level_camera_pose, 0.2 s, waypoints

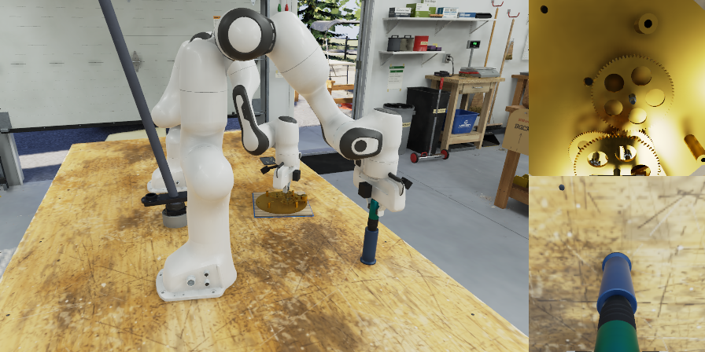R 322 475 954, 0 100 0, 31 0 -95, 30. L 89 585 1346, 1 100 0, 40 0 91, 3. Camera 654, 0 37 93, 100 0 0
R580619488500600500531500405030 L522646587501600500540500591003

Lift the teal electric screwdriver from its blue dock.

R580619489500600500531500405001 L522646587501600500540500591000
